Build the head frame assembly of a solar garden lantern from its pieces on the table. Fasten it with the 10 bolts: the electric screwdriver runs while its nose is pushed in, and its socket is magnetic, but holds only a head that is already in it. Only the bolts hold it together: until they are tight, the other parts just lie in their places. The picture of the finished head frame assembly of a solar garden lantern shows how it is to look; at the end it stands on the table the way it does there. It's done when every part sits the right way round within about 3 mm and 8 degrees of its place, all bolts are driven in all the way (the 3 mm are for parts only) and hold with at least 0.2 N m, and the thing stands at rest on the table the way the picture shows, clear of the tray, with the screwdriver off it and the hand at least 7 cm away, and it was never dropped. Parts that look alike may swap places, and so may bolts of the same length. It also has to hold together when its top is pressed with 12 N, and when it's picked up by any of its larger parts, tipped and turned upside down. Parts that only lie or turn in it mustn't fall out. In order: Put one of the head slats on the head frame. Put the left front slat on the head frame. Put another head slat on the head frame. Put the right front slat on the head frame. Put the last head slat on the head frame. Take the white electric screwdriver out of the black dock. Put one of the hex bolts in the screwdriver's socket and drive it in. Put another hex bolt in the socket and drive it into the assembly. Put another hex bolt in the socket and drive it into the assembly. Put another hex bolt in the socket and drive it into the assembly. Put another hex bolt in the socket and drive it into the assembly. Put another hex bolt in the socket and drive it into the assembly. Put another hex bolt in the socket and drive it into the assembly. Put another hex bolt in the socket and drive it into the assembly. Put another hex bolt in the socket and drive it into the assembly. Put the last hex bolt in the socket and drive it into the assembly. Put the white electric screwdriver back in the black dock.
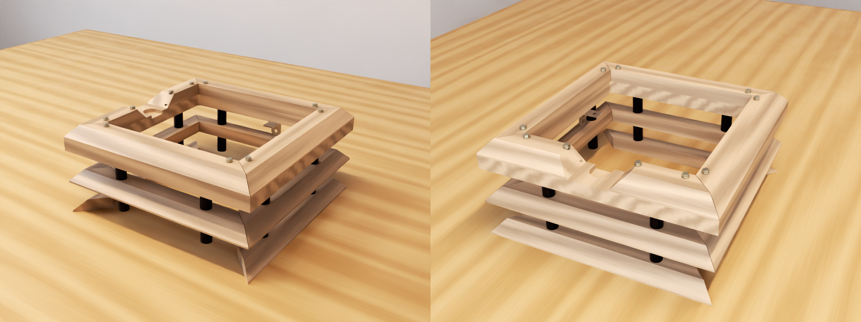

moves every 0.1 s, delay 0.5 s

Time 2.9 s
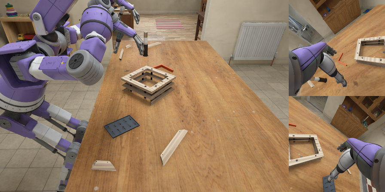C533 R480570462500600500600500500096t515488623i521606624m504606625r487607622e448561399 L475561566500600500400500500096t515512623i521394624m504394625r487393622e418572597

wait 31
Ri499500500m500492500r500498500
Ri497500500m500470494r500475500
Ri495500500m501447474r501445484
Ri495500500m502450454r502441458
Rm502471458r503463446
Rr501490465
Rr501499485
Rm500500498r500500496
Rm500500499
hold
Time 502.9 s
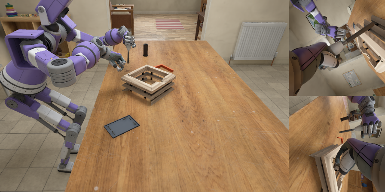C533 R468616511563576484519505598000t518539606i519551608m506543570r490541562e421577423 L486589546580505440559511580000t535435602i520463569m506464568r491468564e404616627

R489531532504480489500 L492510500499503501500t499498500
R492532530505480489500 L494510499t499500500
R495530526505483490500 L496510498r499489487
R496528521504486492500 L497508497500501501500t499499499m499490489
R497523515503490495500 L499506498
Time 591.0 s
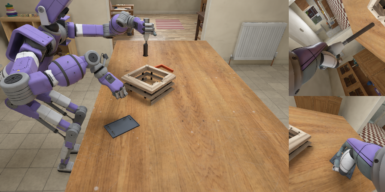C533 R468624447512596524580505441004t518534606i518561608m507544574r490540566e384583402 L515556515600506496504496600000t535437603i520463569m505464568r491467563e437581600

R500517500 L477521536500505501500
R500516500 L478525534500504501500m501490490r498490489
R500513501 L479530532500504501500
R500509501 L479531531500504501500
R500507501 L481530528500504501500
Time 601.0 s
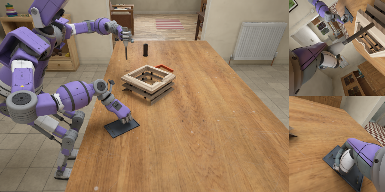C533 R475649434511596524581505441000t518537606i520550608m507544567r490542559e390595390 L487578540597507477524496597000t535437603i520463569m505464568r491467563e396583628

Rm500500501 Lr499490489
Rm500500501 Lm500491490
hold
Rm500500501
hold
Lm499490490
hold
Li501493489
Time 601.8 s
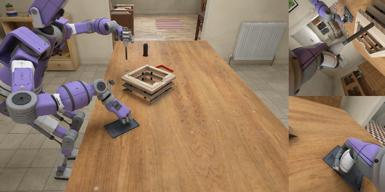C533 R475649434511596524581505441000t518537606i519550608m507544569r490541562e390595390 L487578540597507477524496597000t535437603i520463569m505464568r491467563e396583628

R499497503499497500500
R499493507498494501500
R498487514495489503500
R497482520493484504500
R496480526490480504500
R496479531488476504500e522497510 Lm500491490
R495481534487474504500
R495482536487473503500
R494484536487474501500 Lr498490489
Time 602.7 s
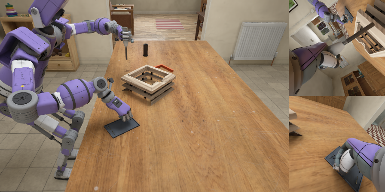C533 R474645438506598520587505451000t518537606i519550608m507544570r490541562e393594391 L487578540597507477524496597000t535437603i520463568m505464568r491467563e396583628

R494483536487473500500
R493485535487473499500 Lm501490490
R492486536487473498500
R491486536487473496500 Lr499490489
R492485534488474495500e520492517
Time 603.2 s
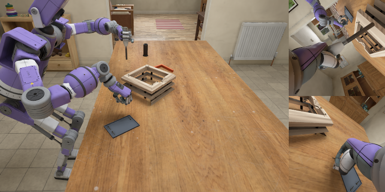C533 R472635455496600497600504493000t518537606i519550608m507544570r490541562e405594398 L487578540597507477524496597000t535437603i520463568m505464568r491467563e396583628

R491484534489474494500
R491485534489474493500
R491487534490474491500 Lr500490489
R492487533491474490500
R492488533492473490500 Lm500491490
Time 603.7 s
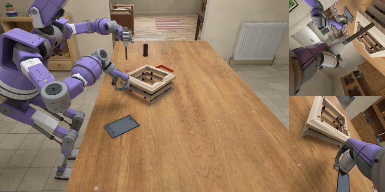C533 R468626475510595471589505545000t518537606i519550608m507544570r490541562e417593407 L487578540597507477524496597000t535437603i520463568m506464568r490467563e396582628

R492491534493473489500e510494511
R494494534495473488500
R496496534496473488500
R496499532497473487500
R495502532498473486500 Lm499490490
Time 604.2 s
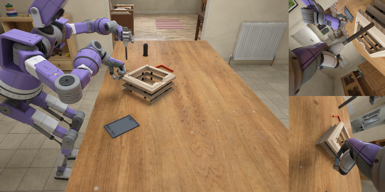C533 R465618493541585466558505581000t518537606i519550608m507544570r490541562e426590416 L487578540597507477524496597000t535437603i520463568m506464568r491467563e396582628

R492508530499473486500 L499500500
R491514528501474487500 L499501500500501501500
R490521526502474488500 L497503499499503501500
R489527525503474488500e491516495 L496505499498505501500r499490489
R491531523504477489500 L495508499498507502500i502493490
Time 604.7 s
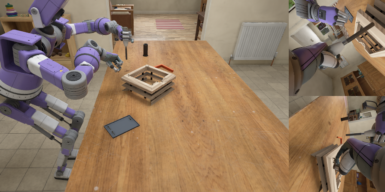C533 R464616511572569487513504599000t518537606i519550608m507544570r490541562e428590420 L487578540597507477524496597000t535437603i520463568m506464568r491467563e396583628

R494535521504479490500 L493510497497510502500
R496536517504482492500 L491514495496514502500
R497536512503486494500 L489518494494517503500m500491490
R498531508502491496500 L488520494493519503500
R498525505502494498500 L487523494493521503500e503540483
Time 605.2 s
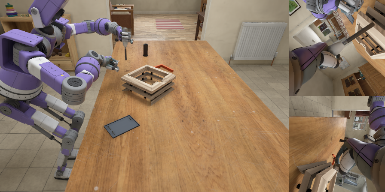C533 R460625526583552522472504596000t518537606i519550608m507544570r490541562e425598419 L485580540596507471529498596000t535437603i520463568m505464568r491467563e395585628

R499516503501497499500 L488525493494518503500e504539480
R500509501 L490525492496514503500i501492490
L493521492498509502500m501490490e502525484
L495518493499505502500e500523485
L498513494
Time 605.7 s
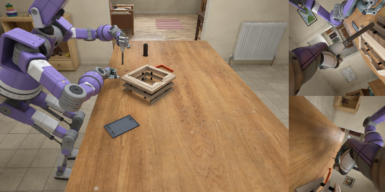C533 R458643534579540546448504586000t518537606i519550608m507544570r490541562e422607420 L478590536581506441558510581000t535437603i520463568m505464568r491467563e395603623

L500507496e500509493
L500504498
hold
hold
Rt500502500 Li500493490
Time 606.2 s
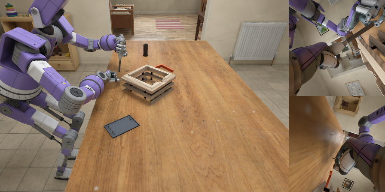C533 R458645535579539547448504585000t518537606i519550608m507544570r490541562e421609421 L474600532571505430569516571000t535437603i520463569m506464568r491467563e395617615

Lm500491490
Lr498490489
hold
hold
Lt499497498
Lt500498499
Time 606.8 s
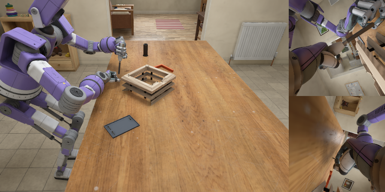C533 R458645535579539547448504585000t518538606i519550608m507544570r490541562e421608421 L474601531571506430569516571000t535437603i520463569m506464568r491467563e395618614

Lr499490489
R500501500 L500501500i501493489
R499504499 L500503499m500490490
R499506499 L499505498r500490489e499508494
R500505499 L499508496
R500504499 L499509495
R499504499 L500508496501500500500
L499508497i502493490
R500502500 L499507498
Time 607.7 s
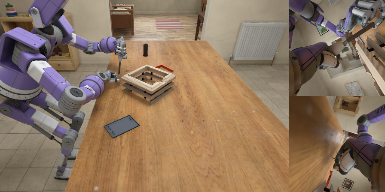C533 R458646534579539547448504585000t518538607i519550608m507544570r490541562e420609421 L474602531571506430569516571000t535436603i520463568m506464568r490467563e394620612

Rt501501499 L500504499
R500501500
hold
hold
Li501492490
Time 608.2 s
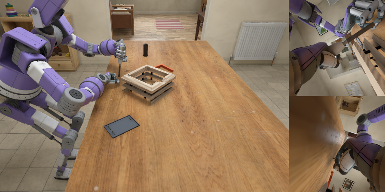C533 R458648534579539547448504585000t518538607i519550608m507544570r490541562e420610421 L474607529571506430569515571000t535436603i520463568m506464568r491467563e393623610

Lr499490489
hold
hold
hold
Li500493490
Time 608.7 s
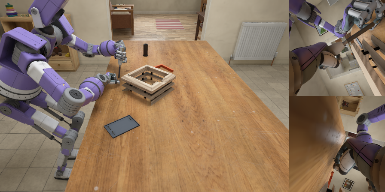C533 R458649534579539547448504585000t518537606i519550608m507544570r490541562e420611421 L474608529571506430569515571000t536436603i520463568m506464568r491467563e394623610

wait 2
Rt500504498i501496497
Rt500505498i501495497m500500497r500501498
Rr500500497 Lr498490489
Rm500500497r500500497
Rm500500497r500501497 Lm499490490
Rt500505497m500500497r500501498 Li501493490
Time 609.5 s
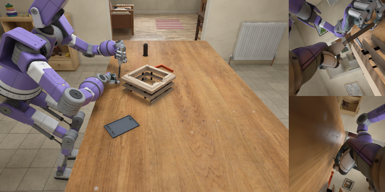C533 R458649534579539547448504585000t518538606i519550608m507544569r490541562e420611421 L474608529571506430569515571000t535436603i520463568m505464568r491467563e394623610

Rr500501498
Rm500501498r500501499 Lr499490489
Lm500490490
Rr500501499 Lr500490489
Lm501490490
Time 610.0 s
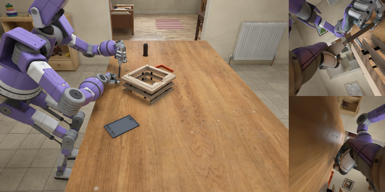C533 R458649534579539547448504585000t518538607i519550608m507544565r490542557e420611421 L474608529571506430569515571000t535436603i520463569m505464568r490467563e394623610

hold
Li502493490
hold
hold
hold
hold
hold
Li501493490
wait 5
Li500492490
hold
hold
hold
L499500499500500500500r499490489
L497501498499500498500
L495502497499499497500
L495503498499499497500
L496503499i501493490
L498503500
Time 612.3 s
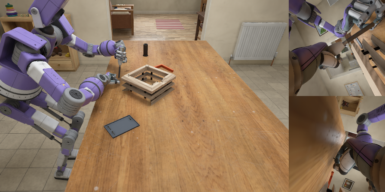C533 R458649534579539547448504585000t518538607i519550608m507545563r490544555e420611421 L474608529571505430569515571000t535436603i520463568m506464568r491467563e393623610

L499503500
L500503499
L500502498
L500504498
L500505498
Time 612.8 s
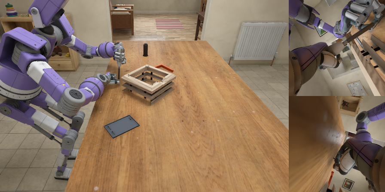C533 R458649534579539547448504585000t518538606i519550608m507545563r490544555e420611421 L472609528572501430569514571000t535436603i520463568m506464568r491467563e391626609

L500506498i502493490
L500506498m500490490
L500506498
R499499500 L500505499
L500501500
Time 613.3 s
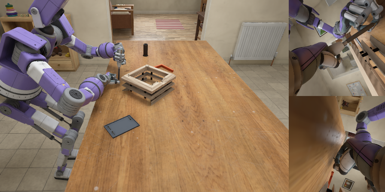C533 R458649534579539547448504585000t518538607i519550608m507545563r490544555e420611421 L472610528572502430569514571000t535436603i520463568m506464568r491467563e391626609

L500498501
L499497502
L499495502i501493490
L500494501499500499500
L500494501
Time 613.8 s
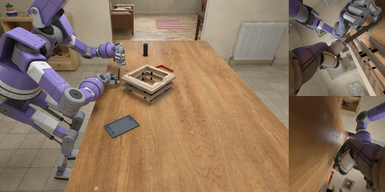C533 R457648534579539547448504585000t518537607i519550608m507545563r490544555e420611421 L472610528572503430569513571000t535436603i520463569m505464568r491467563e391626609

L501494501
hold
hold
L500499500i500493490
hold
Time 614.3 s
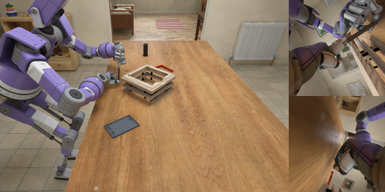C533 R458648534579539547448504585000t517538606i519550608m507545563r490544555e420610421 L472609528572501430569514571000t535436603i520463568m505464568r491467563e391626609

hold
hold
hold
hold
hold
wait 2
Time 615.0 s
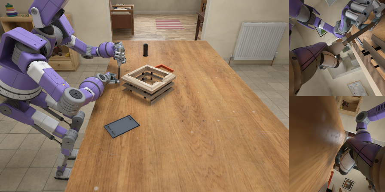C533 R458648534579539547448504585000t517538606i519550608m507545563r490544555e420610421 L472608529572500430569514571000t535436603i520463568m505464568r491467563e391626609

Li501493490
hold
Lr498490489
hold
hold
Lr499490489
hold
hold
hold
hold
Ri501495496
hold
hold
Lr500490489
hold
hold
Li502493490
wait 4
Li501493490r499490489
hold
hold
hold
Lm499490490
Li500493490
hold
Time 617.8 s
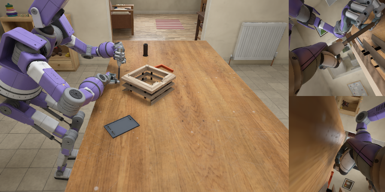C533 R458648534579539547448504585000t517538606i519550608m507545563r490544555e420610421 L472608529572500430569514571000t536436603i520463568m505464568r491467563e391626609

Rt502504498
R500501500t501503499i501496498
Rt500501499i500499499 L500498500m500490490
R499500499t499499500i500501500 Lr498490489
R498499499t500498500i500502500 L500497501
R497499498t500498500i500502501 L500497501
R496498498t500497500i499503501 L500495501m501490490
R495497497t500495501i499509500m500499504r500498504 L500493501i501493490r499490489
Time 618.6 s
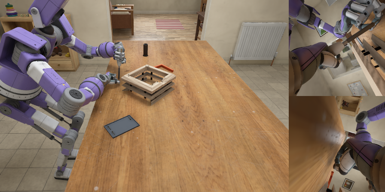C533 R458649534579539547448504585000t518537606i519550608m507545563r490544555e420611421 L472608529572500430569514571000t535436603i520463568m505464568r491467563e391626609

R494493497t500497500m500498507r500497506 L501491501
R493489495t500499500m500499508r500498507 L501489501
R492483492499501501500t500502500i500501500m499500506r500499506 L501486501501499500500r500490489
R493476489499503502500m499501504 L502484500
R497470486498505504500t500501500m500500503r500500503 L504482497501498500500e508490505
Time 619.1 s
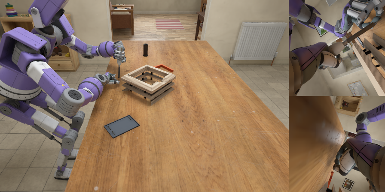C533 R456648533579539546448504585003t517533607i518557608m507544565r490542558e419611419 L472605529572500430569514571000t535436603i520463568m506464568r490467563e392625609

R502465483497507505500m500500502 L508478494501496500500
R508462481496510508500r500500501 L510476491501495500500
R513463479495512510500 L511476488502494500500i502493490
R517467475495515512500 L513474485502492500500
R518473471495516513500e500462490 L514474483502492500500e520479502
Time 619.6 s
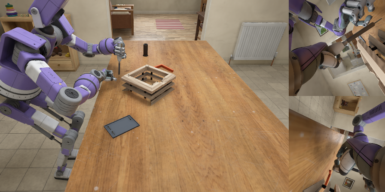C533 R453635527580544541452504588003t517534607i518560608m506543573r490540565e419604414 L474597528573501432567513573000t535436603i520463568m506464568r491467563e395622611

R516479465495517515500 L515475480502491500500
R514486462496519516500 L516477479503490501500
R512496459497520517500 L516482478503491501500i501493490
R511504457498520517500 L516487479502491500500
R511510457500520518500 L516492479502490500500m499490491r499490488e520480493
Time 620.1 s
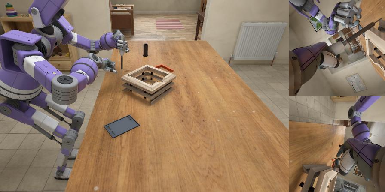C533 R460619512576562517475504597003t517534606i518560608m506543574r490540566e421585409 L481584521582502442557510581000t536436603i520463568m506464568r491467563e404614611

R513514459501520517500 L516495479502491500500
R515516458502521518500 L517497479503490500500
R517516458503521518500e487498490 L519500478503489501500
R518517458504520517500 L521499477502489501500i500493490r498490489
R519518457505520516500 L523498475502488501500
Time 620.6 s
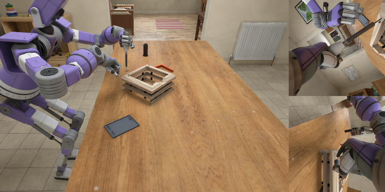C533 R465620489554584491510504599003t517534606i518560608m506543574r490540566e413577401 L490577510590503457542506590000t536436603i520463568m505464568r491467563e416602608

R519519456507520516500 L524499473503487501500m500491490
R519518455508520515500 L524501472504486501500
R518517455509520514500 L523503473503487501500
R516516455510520514500 L521504475503488501500r499490489
R515518455511520513500e494504497 L519505479502489501500
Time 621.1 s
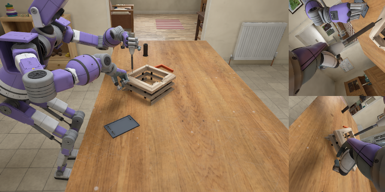C533 R473630466520597485544505590003t517534606i518560608m506543574r490540566e406577396 L501576498597505476524502597000t535436603i520463568m505464568r490467563e426605591

R515520455512520512500 L516506481502491501500i501493490r500490489
R514517461511518510500 L512507486502493501500m501491490
R512513468509515508500 L508507490501495501500
R508509478507511505500 L504506495
R505506486504507503500 L501504498
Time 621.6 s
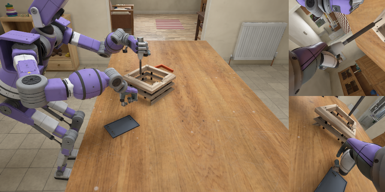C533 R480640442491600503573505568003t517534606i518560608m506543574r490540566e402580393 L512577486600506497503498600000t535436603i520463568m505464568r490467563e433608568

R502503494 L500501500
hold
hold
Li502493490
hold
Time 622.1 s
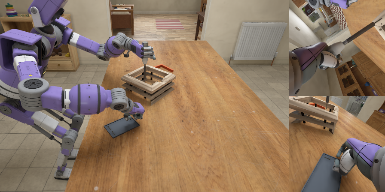C533 R484645430482597519585505553003t517534606i518560608m506543574r490540566e402584394 L515580482600506502498496600000t535436603i520463568m506464568r491467563e433609560

hold
hold
hold
Li501493490m500490490
Lr499490489
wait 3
Lm499490490
Li500493490
hold
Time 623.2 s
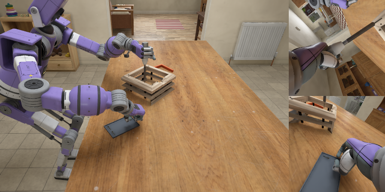C533 R484645430482597519585505552003t517534606i518560608m506543574r490540566e402584394 L515580482600506502498496600000t536436603i520463568m505464568r491467563e433609560

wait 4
Lm500490490
Li501493490
hold
Lm501490490
L502500499
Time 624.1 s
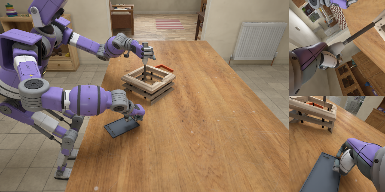C533 R484645430482597519585505552003t517534606i518560608m506543574r490540566e402584394 L515580482600506502498496600000t535436603i520463568m505464568r491467563e433609560

L505501499
L509501498
L512502497
L511502497
L508502497
L505502498i502493490
L502502499
L500503500
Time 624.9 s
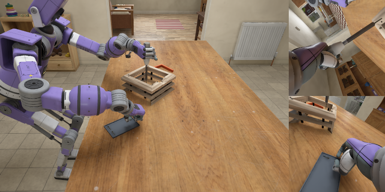C533 R484645430482597519585505552003t517534606i518560608m506543574r490540566e402584394 L519581481600506502498496600000t535436603i520463568m506464568r491467563e434607559

L499503499
L500502499
L500501500i501493490
L500501500m499490490
hold
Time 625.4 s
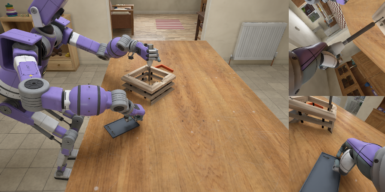C533 R484645430482597519585505552003t517534606i518560608m506543574r490540566e402584394 L521583480600506502498496600000t536436603i520463568m506464568r491467563e434607557

hold
hold
hold
hold
Li500493490
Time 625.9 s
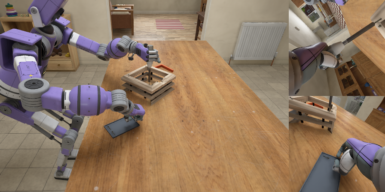C533 R484645430482597519585505552003t517534606i518560608m506543574r490540566e402584394 L521584480600506502498496600000t536436603i520463568m505464568r491467563e434607557

Lr498490489
Lm500490490
Lr499490489
hold
hold
Li501493490m501490490
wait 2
L499501500
L500503500
L500504500
L500505500
L499504500i502493490
L500504501
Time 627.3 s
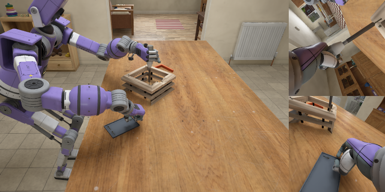C533 R484645430482597519585505552003t517534606i518560608m506543574r490540566e402584394 L521584480600506502498496600000t535436603i520463568m506464568r490467563e434607557

hold
L501502500
L501502500
L501503500m500490491
L501504500i501493490
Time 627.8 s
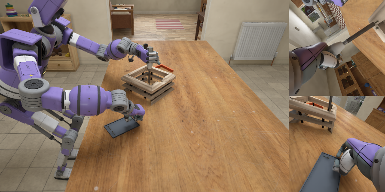C533 R484645430482597519585505552003t517534606i518560608m506543574r490540566e402584394 L521586480600506502498496600000t535436603i520463568m506464568r491467563e433609557

L501506500
L501506500
Lr500490489
hold
hold
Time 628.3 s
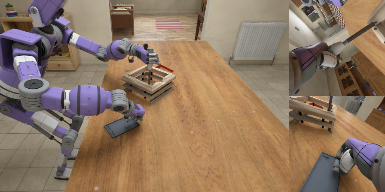C533 R484645430482597519585505552003t517534606i518560608m506543574r490540566e402584394 L522587480600507502498497600000t536436603i520463568m506464568r491467563e433609557

Lm499491490
hold
Li500492490
hold
hold
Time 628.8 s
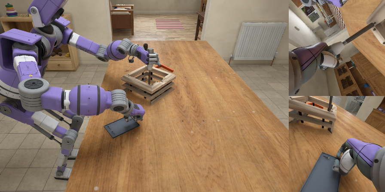C533 R484645430482597519585505552003t517534606i518560608m506543574r490540566e402584394 L522588480600507502498497600000t535436603i520463568m506464568r491467563e433609557

L501505500r499490489
Lm501491490
L500504500i501493490
hold
Li502493490
